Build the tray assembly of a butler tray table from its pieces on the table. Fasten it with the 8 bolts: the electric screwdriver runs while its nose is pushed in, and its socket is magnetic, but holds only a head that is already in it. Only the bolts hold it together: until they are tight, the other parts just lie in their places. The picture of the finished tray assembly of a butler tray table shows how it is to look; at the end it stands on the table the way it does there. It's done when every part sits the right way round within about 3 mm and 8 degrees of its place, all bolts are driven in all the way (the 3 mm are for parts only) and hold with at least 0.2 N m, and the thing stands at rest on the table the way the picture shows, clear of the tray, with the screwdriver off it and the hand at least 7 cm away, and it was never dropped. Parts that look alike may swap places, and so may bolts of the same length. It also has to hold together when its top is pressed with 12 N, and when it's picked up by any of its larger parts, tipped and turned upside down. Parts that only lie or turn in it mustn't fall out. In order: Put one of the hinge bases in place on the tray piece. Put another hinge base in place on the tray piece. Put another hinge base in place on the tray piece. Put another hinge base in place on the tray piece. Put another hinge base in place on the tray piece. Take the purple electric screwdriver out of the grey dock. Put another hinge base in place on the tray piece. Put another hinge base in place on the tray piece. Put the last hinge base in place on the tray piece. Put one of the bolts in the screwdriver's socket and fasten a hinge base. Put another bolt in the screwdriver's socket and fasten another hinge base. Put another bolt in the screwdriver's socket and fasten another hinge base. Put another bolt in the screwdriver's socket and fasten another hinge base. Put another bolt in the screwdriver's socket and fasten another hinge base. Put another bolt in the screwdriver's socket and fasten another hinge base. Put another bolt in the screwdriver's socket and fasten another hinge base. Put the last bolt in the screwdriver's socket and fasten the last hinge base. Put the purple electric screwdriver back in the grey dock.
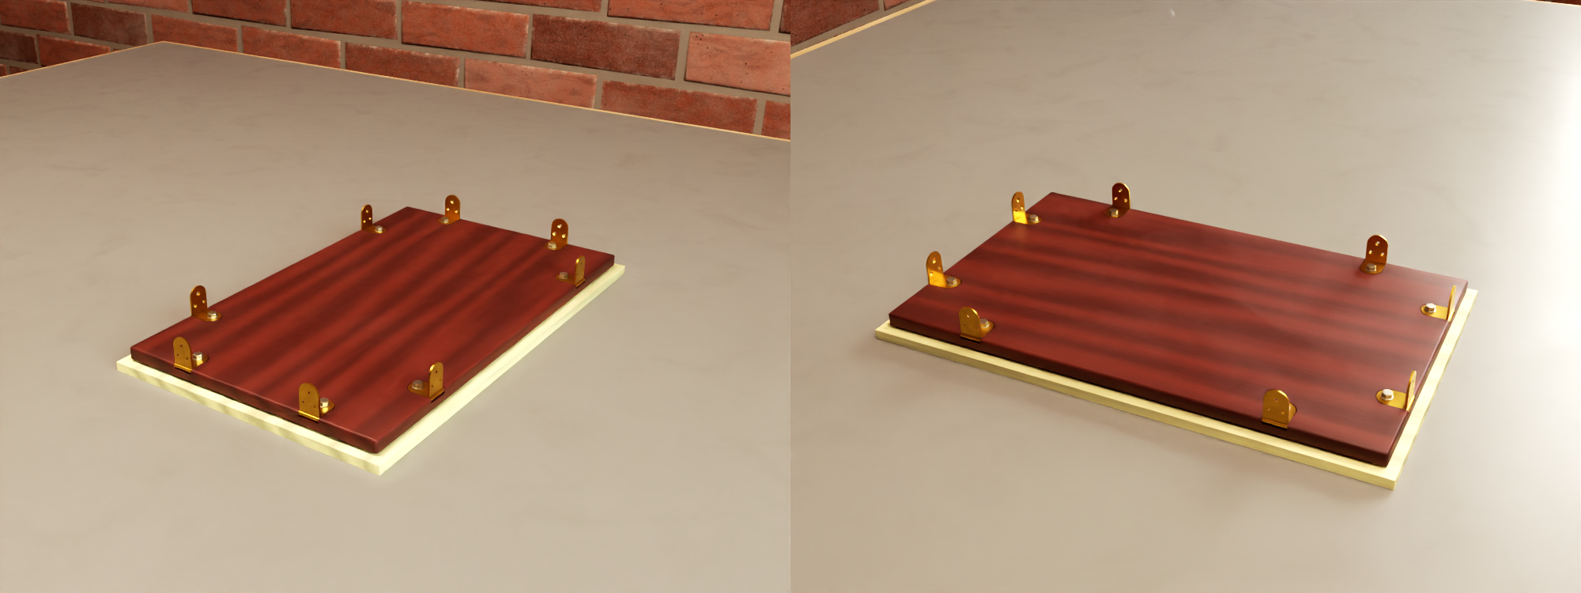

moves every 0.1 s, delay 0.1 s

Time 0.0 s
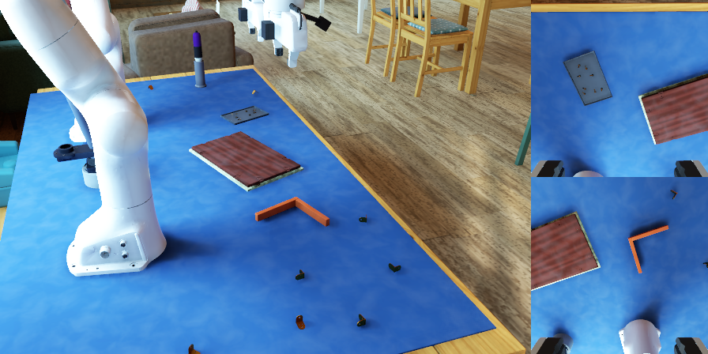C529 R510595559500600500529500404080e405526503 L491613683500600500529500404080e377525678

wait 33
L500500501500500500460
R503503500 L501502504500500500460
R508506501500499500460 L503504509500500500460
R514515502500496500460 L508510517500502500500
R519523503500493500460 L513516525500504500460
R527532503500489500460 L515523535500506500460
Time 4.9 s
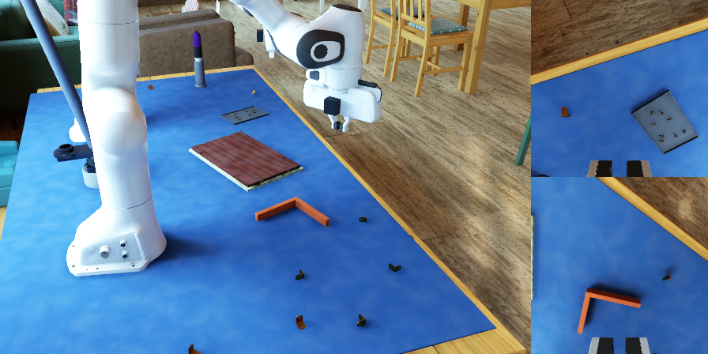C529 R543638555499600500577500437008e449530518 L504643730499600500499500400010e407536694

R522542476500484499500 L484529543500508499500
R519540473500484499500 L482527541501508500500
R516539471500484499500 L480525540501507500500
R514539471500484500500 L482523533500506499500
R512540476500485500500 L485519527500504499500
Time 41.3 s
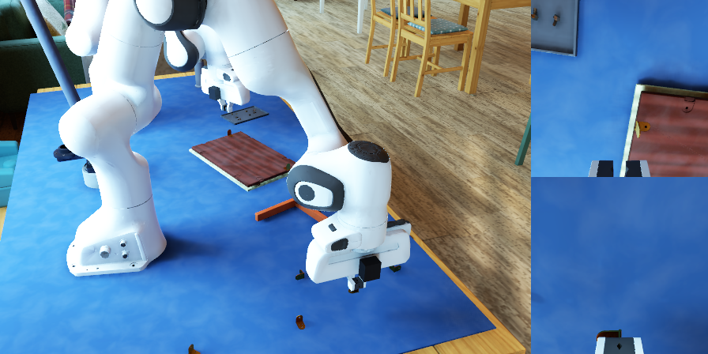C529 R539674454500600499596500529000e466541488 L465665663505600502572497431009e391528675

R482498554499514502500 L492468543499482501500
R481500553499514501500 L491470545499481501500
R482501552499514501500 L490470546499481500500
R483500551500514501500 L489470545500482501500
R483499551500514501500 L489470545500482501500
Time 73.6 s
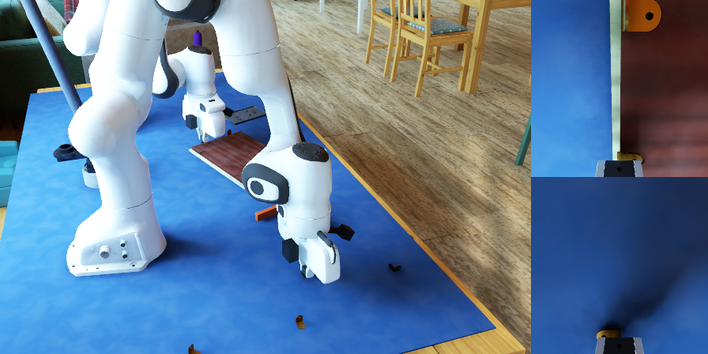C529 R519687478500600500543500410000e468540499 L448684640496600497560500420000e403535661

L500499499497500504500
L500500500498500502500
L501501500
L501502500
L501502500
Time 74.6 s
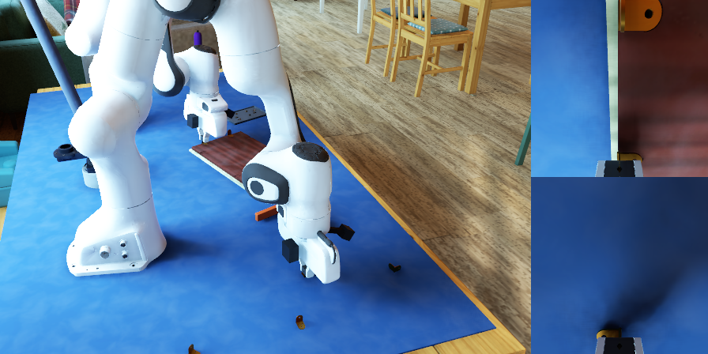C529 R519687478500600500543500410000e468540499 L448684640493600495560500420000e404535662

L501503499502500496500
hold
L501503499501500499500
hold
hold
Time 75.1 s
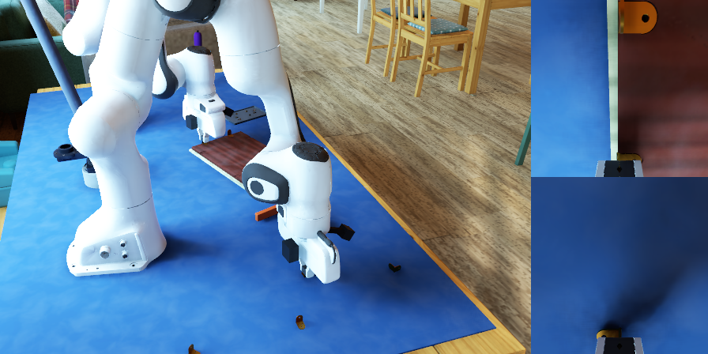C529 R519687478500600500543500410000e468540499 L448684640498600499560500420000e402535659

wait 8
L500501499
L501499500
L500498500
L500497499
L499497499
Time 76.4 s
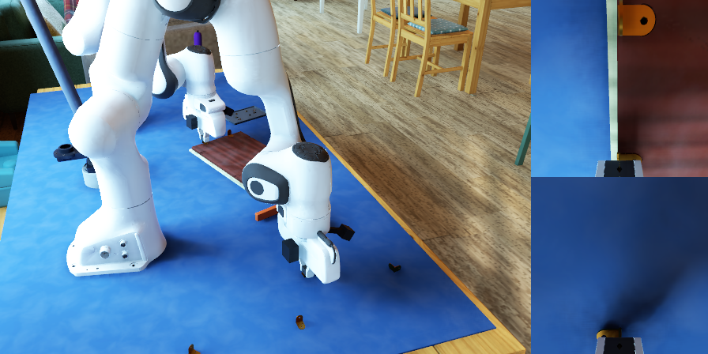C529 R519687478500600500543500410000e468540499 L448684640499600499560500420000e402535659

L500498500
hold
hold
L500499500
hold
L500500500
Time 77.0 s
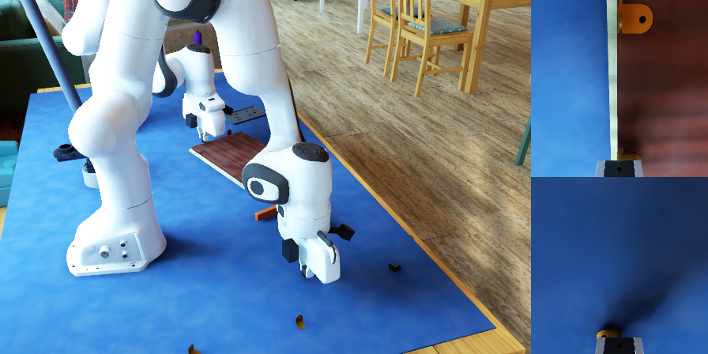C529 R519687478500600500543500410000e468540499 L448682640499600499560500420000e401534660

hold
hold
L499501500499499501500
L498503500498499503500
L499504500498500503500
L500503500
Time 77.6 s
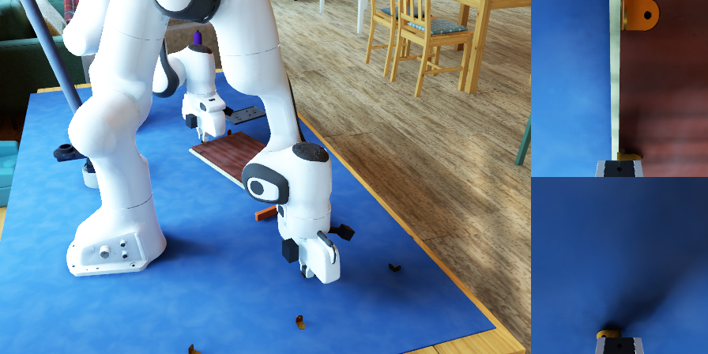C529 R519687478500600500543500410000e468540499 L448683640497600498561500420000e402534660

L502502500
L503501500500500499500
L503501501501500498500
L502501501502500497500
L501502500503500496500
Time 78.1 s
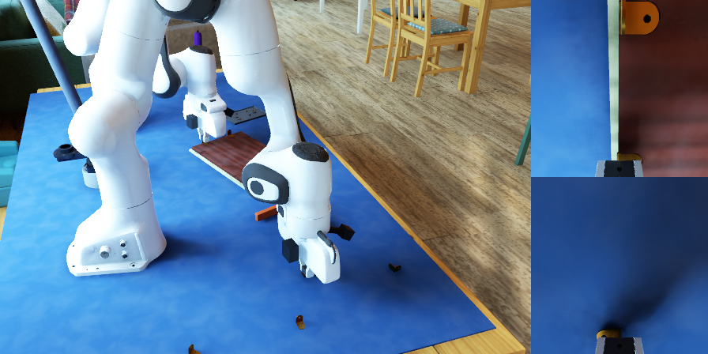C529 R519687478500600500543500410000e468540499 L448684640497600498560500420000e403535660

L500502499504500495500
L500502499503500495500
L500502499502500497500
hold
hold
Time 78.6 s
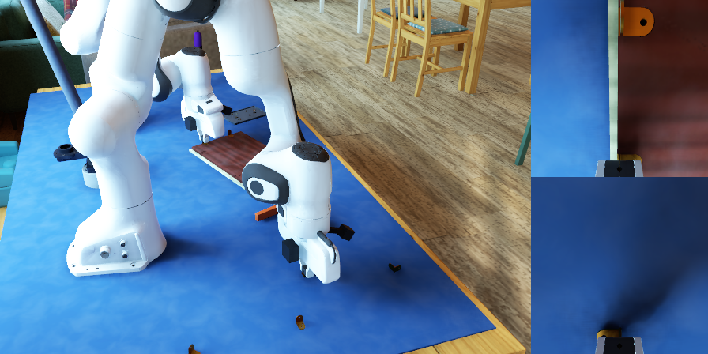C529 R519687478500600500543500410000e468540499 L448684640504600502560500420000e401535655

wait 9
L500501500501500499500
L500500500
L499499500500500501500
L498498500497500504500
L499498500496500505500
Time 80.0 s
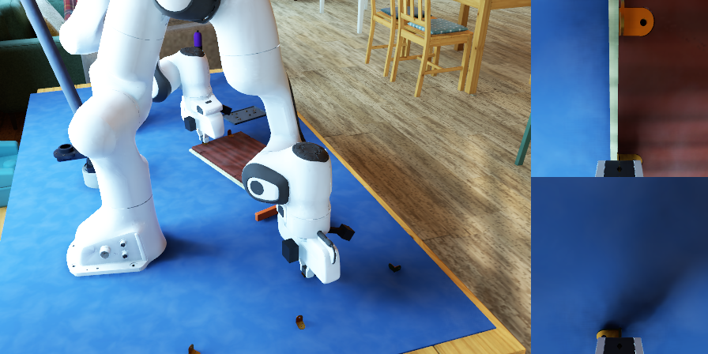C529 R519687478500600500543500410000e468540499 L448684640504600503560500420000e400535655

hold
L500500500499500502500
L499502500
L500503500500500500500
L501502501
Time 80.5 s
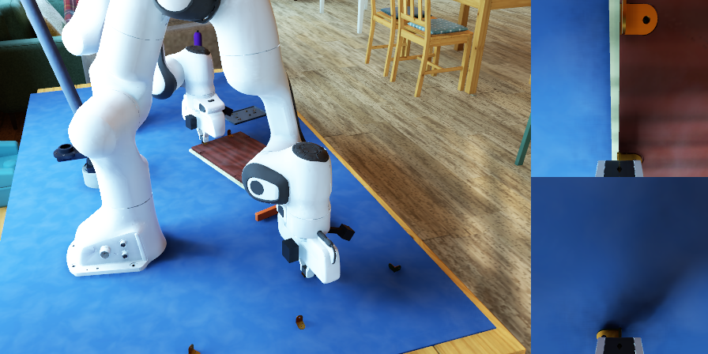C529 R519687478500600500543500410000e468540499 L448684640499600500560500420000e402535659

L501502501501500498500
L501502500502500497500
L501503500503500497500
L500503499503500496500
L501503499503500495500
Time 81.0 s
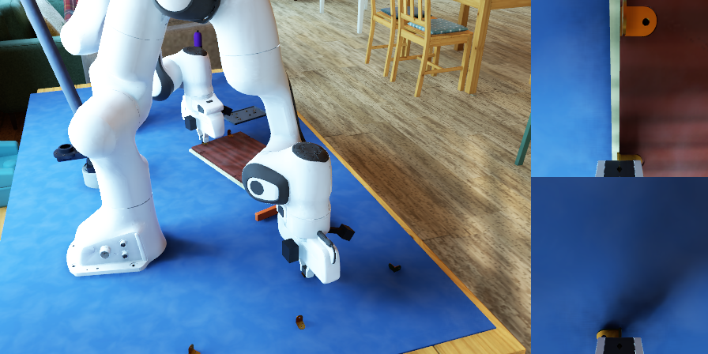C529 R519687478500600500543500410000e468540499 L448684640503600502560500420000e401535656

L501502499
L501502499501500499500
L501502499501500499500
hold
hold
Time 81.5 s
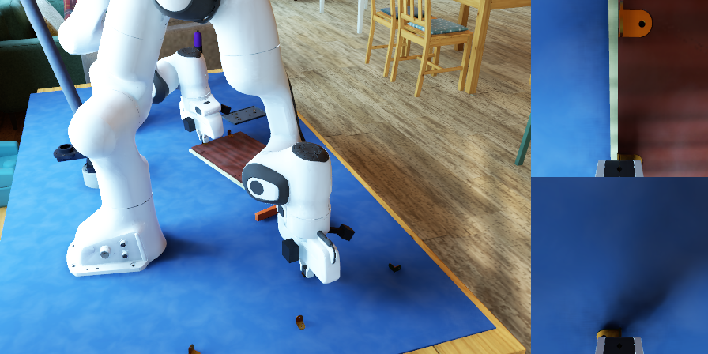C529 R519687478500600500543500410000e468540499 L448684640507600505560500420000e399536652

L500502500
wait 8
L500500500
L500498500
L500497500
L500496500
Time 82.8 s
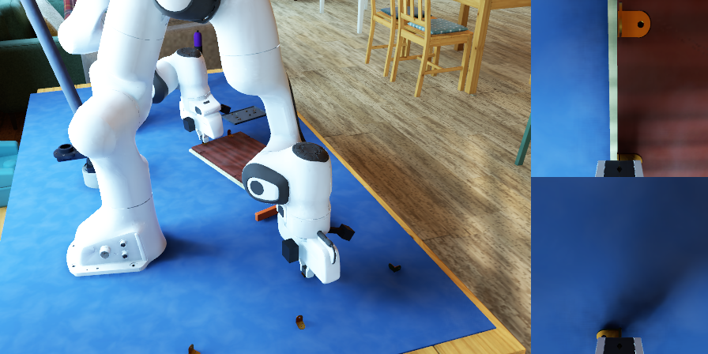C529 R519687478500600500543500410000e468540499 L448684640508600505560500420000e398536652

L500497500
L500498500
hold
hold
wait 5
L499501500501500498500
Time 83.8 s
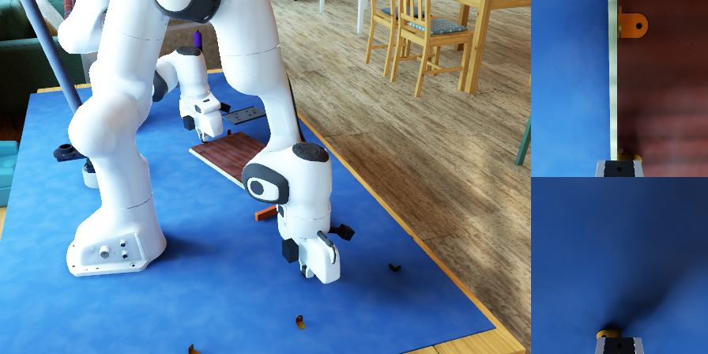C529 R519687478500600500543500410000e468540499 L448682640508600506560500420000e397535652

L499502499503500496500
L500503499
L501503499501500498500
L501502501
L500502501501500499500
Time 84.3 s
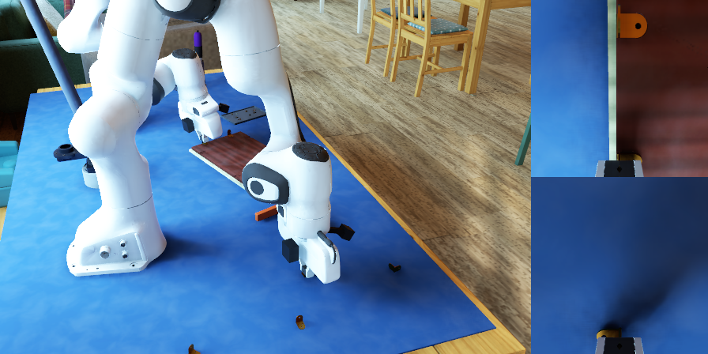C529 R519687478500600500543500410000e468540499 L448684639512599508560499420000e396536648

L501502502502500499500
L501501501502500498500
L501501501503499496500
L500501501504500495500
L501501500503500495500
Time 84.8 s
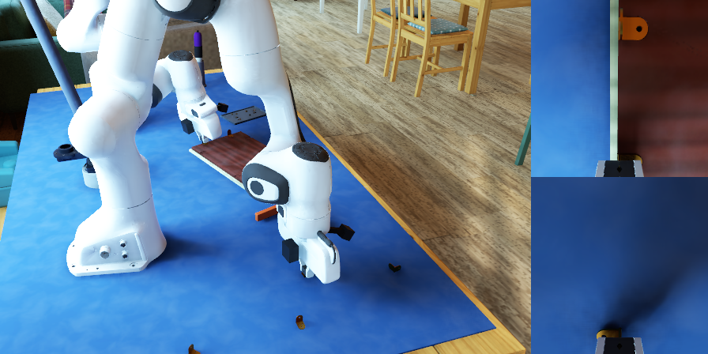C529 R519687478500600500543500410000e468540498 L448684640516598512560500420000e394537644

L501501500502500497500
hold
L501502500501500499500
hold
hold
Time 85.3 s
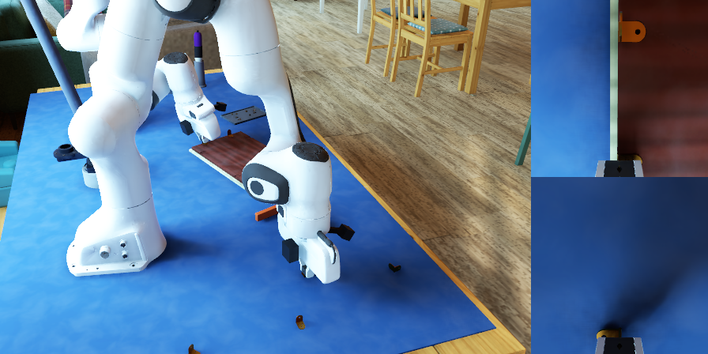C529 R519687478500600500543500410000e468540499 L448684640520597514560499420000e390539639

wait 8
L501501500500500500500
L501499500499500501500
L500498501498500503500
L499498501496500505500
L499499501496500505500
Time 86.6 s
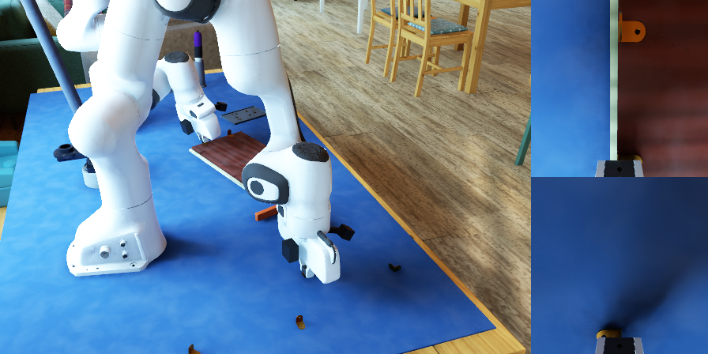C529 R519687478500600500543500410000e468540499 L448684640519597514560499420000e391538641

L501499500497500504500
hold
L501501500499500501500
L500502500
L501502500
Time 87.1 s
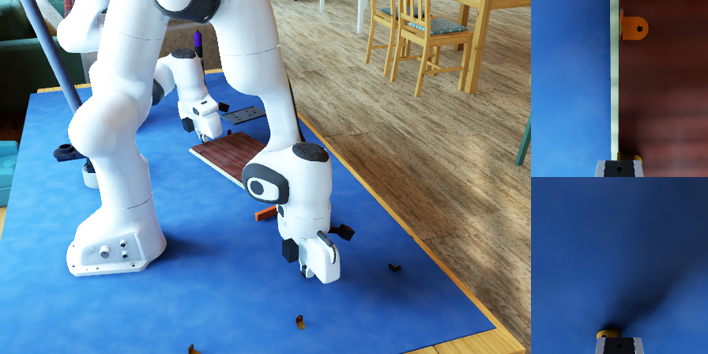C529 R519687478500600500543500410000e468540499 L448683640513599509560500420000e395536647

L501501500501500499500
L501501500501500498500
L501502500502500497500
L500502500503500495500
L500502499504500495500
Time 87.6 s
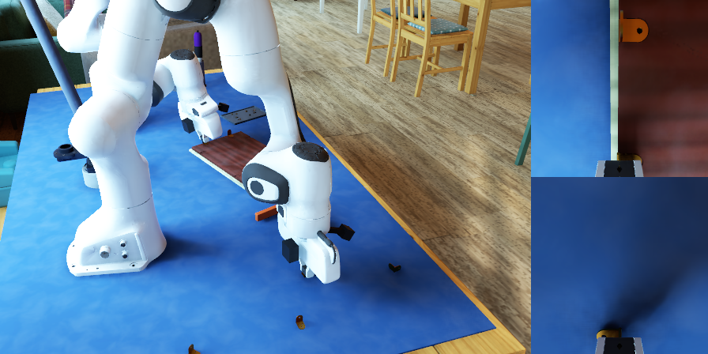C529 R519687478500600500543500410000e468540499 L449684640515598511560500420000e394537645

L500502499503500496500
hold
L501502499
hold
hold
hold
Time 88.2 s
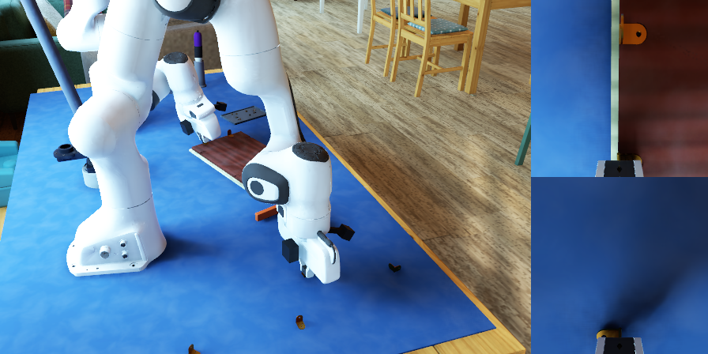C529 R519687478500600500543500410000e468540499 L448684640520597515560499420000e390539639

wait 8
L501501499
L501500500
L501498500
L501497500
L500497499
L500497500
L499498500
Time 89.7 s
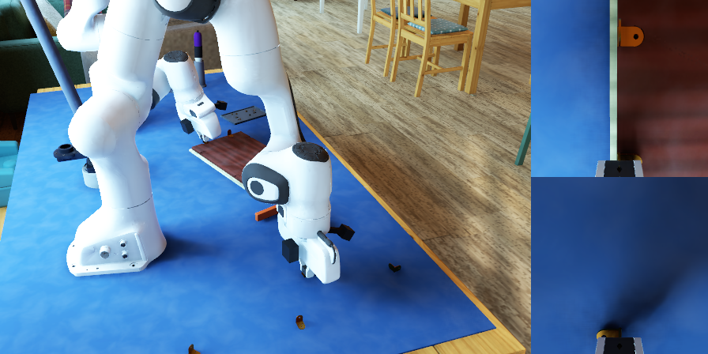C529 R519687478500600500543500410000e468540499 L449683640520597514560499420000e390538639

hold
L500500500
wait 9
L499501500499500502500
L498503500496500506500
L499504499495500507500
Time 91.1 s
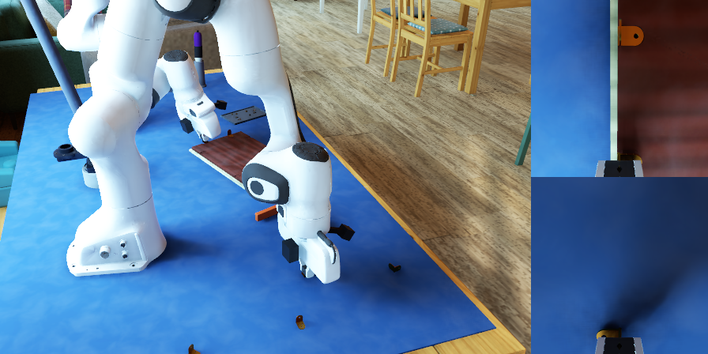C529 R519687478500600500543500410000e468540499 L448682640519597514560499420000e390538640

L500503499496500504500
L500502500
L500501501500500500500
L501500501501500499500
L501501501502500498500
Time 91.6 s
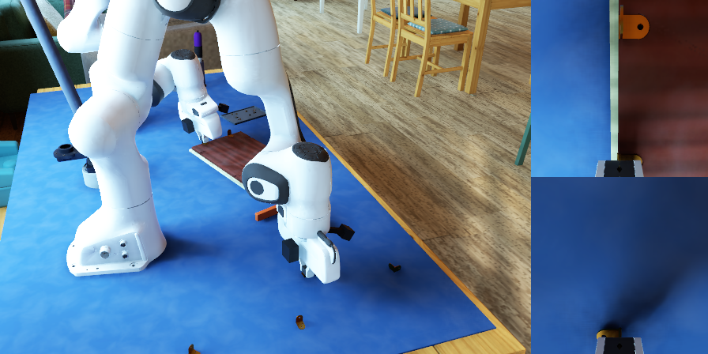C529 R519687478500600500543500410000e468540499 L448684640513599509560499420000e395537646

L501501501502500497500
L500502501503500496500
L500502500504500495500
L501502500503500496500
L501502500502500498500
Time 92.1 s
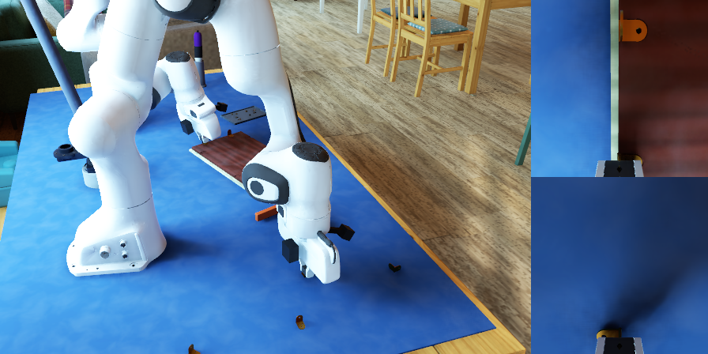C529 R519687478500600500543500410000e468540498 L448684640519597514560499420000e391539640

L501502500
hold
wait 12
L500500500500500500500
L500499501499500501500
L499498500497500504500
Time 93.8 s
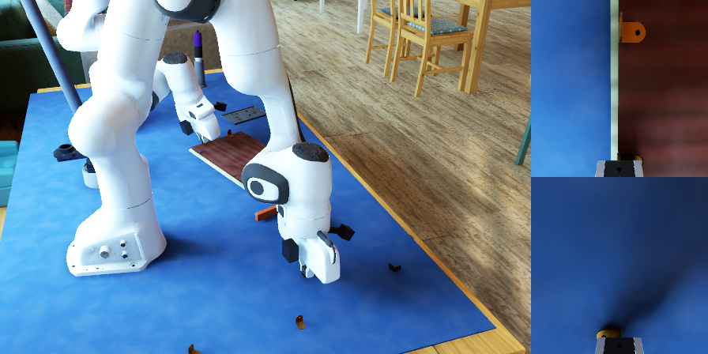C529 R519687478500600500543500410000e468540499 L448684640520597515560500420000e390539638

L500498499496500505500
L501498499497500504500
L500500500498500503500
L500502500
L500503500
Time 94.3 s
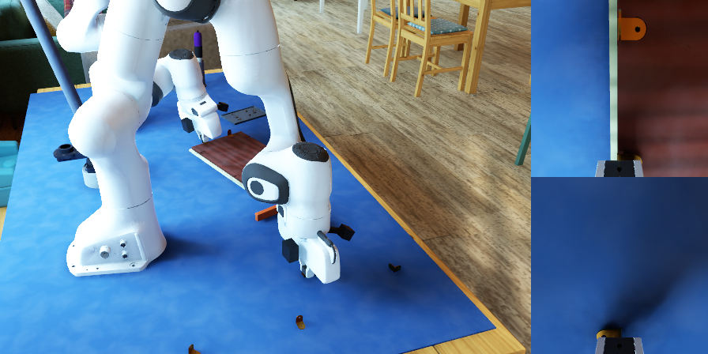C529 R519687478500600500543500410000e468540499 L448683640514598510560500420000e394537645

L501502501
L502502502500500499500
L502502502501500498500
L501502501502500497500
L500502500503500496500
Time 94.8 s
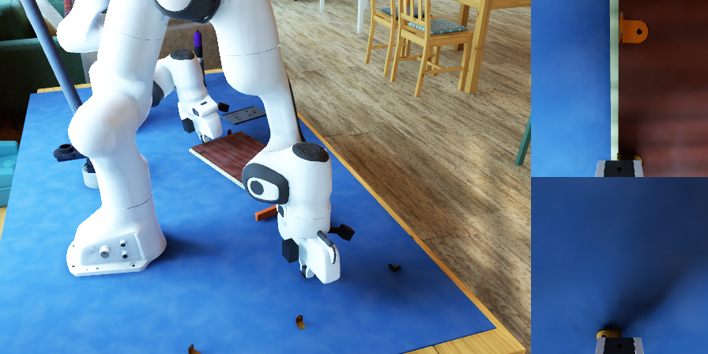C529 R519687478500600500543500410000e468540499 L449684640515598510560500420000e394537645

L500502500504500495500
L500502499503500496500
L500502498502500497500
hold
hold
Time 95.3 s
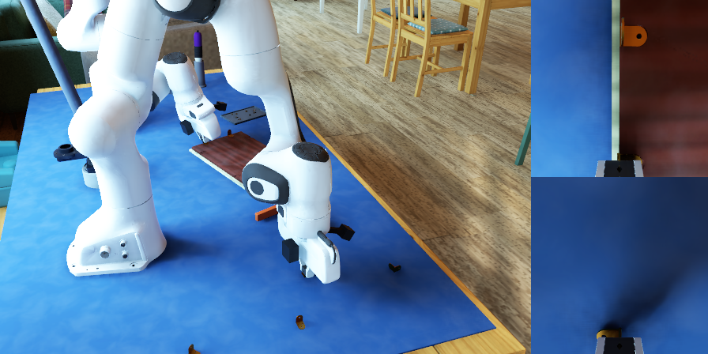C529 R519687478500600500543500410000e468540498 L449684640522596515560499420000e390540637

L500502499
hold
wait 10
L499501499500500501500
L498499500499500502500
L498499500497500503500
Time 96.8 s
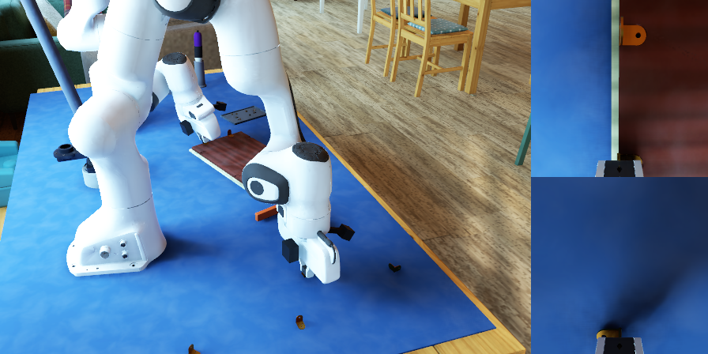C529 R519687478500600500543500410000e468540499 L449684640521596516560500420000e389540637

L499498499496500505500
L500498499496500505500
L501498499497500503500
L501500500
L500502500500500501500
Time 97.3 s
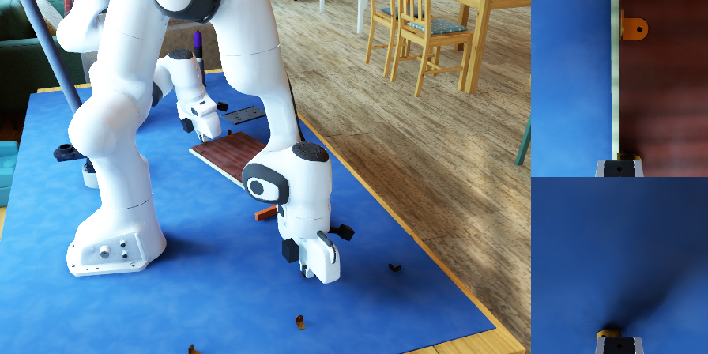C529 R519687478500600500543500410000e468540499 L448683640515598510560499420000e393537645

hold
L500501500500500500500
L501501501501500498500
L501502501502500497500
L500502500503500497500
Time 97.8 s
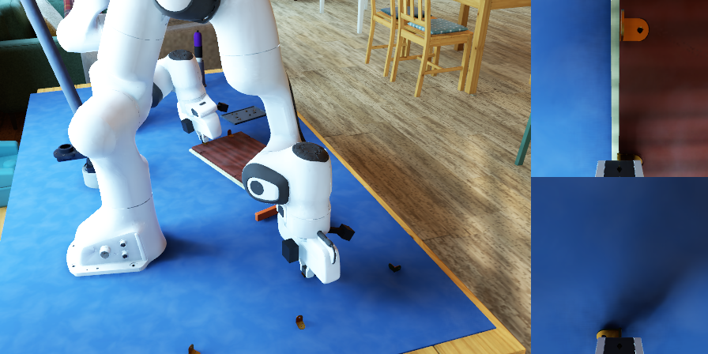C529 R519687478500600500543500410000e468540499 L448684640515598511560499420000e394537644

L500501499503500496500
L500502499503500495500
L500502499503500496500
hold
hold
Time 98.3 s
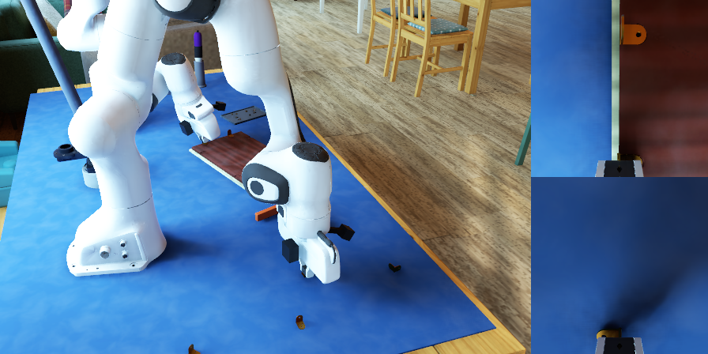C529 R519687478500600500543500410000e468540498 L448684640522596516560499420000e389540637

hold
hold
hold
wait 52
L500501500500500502500
L499500501499500503500
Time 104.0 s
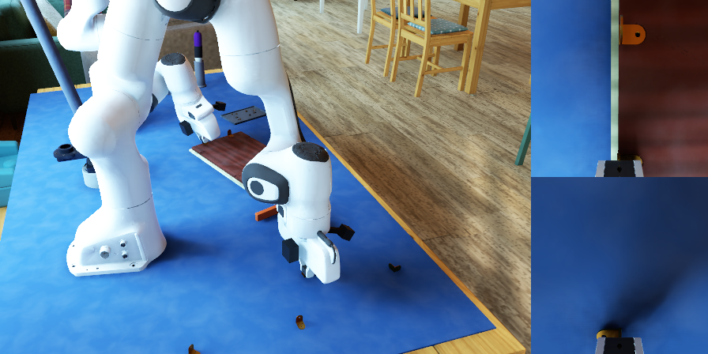C529 R519687478500600500543500410000e468540499 L448684640523596516560499420000e388540636

L499500501498500504500
L500500500497500504500
L500501499497501504500
L500501500497500504500
L500501501497500505500e513496518
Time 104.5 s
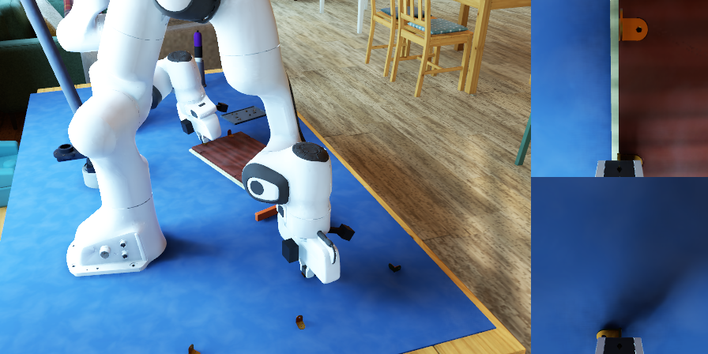C529 R519687478500600500543500410000e468540499 L448684640516598513560500420000e392538642

L500501501497500505500
L500501500497500503500
L501500500498500502500
L501500500
hold
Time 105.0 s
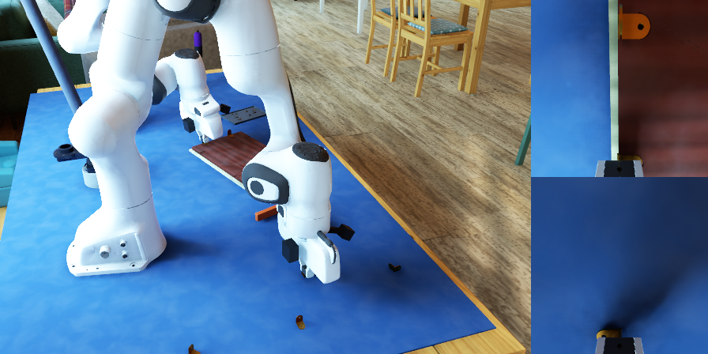C529 R519687478500600500543500410000e468540499 L449684640509599508559501420000e397536649

hold
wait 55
L500500500500500500514
L500500500500500500509
hold
hold
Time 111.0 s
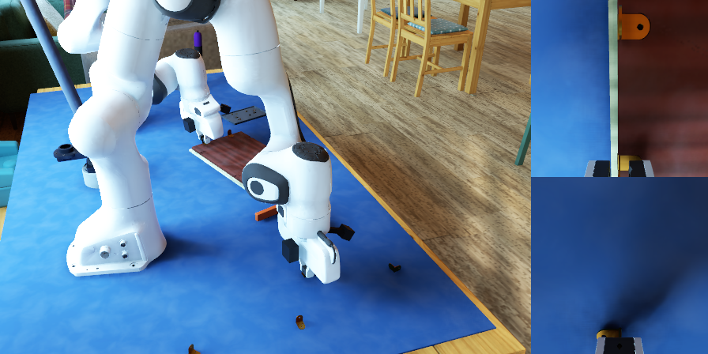C529 R519687478500600500543500410000e468540499 L449684640509599508560501420009e397536649

R500498500
R500494500 L500498500
R501488501 L500495500
R500480505500502500500 L500490500
R499474514501505501500 L500488499
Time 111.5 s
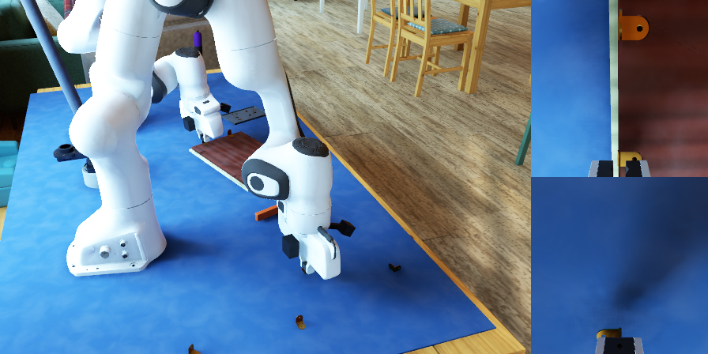C529 R519684478500600500543500410000e465539499 L449683640509599508560501420009e396536650

R500473529501510501500 L504492497
R500477542501514501500 L511496495500500500540
R499486550501516502500 L522497493499502500540
R499493552502517502500 L533496492498504500540
R499497554502517502500 L544493496496508500536
